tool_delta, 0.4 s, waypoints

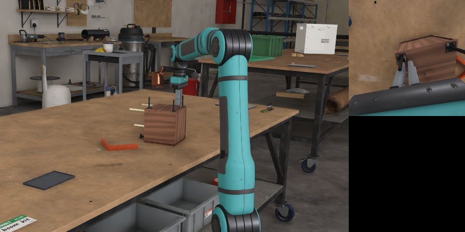R 31 381 2065, -1 100 0, -36 0 -93, 8. Base. Camera 555, 1 21 98, 100 -3 0

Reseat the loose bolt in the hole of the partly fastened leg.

R502500505500500500501 B500500500
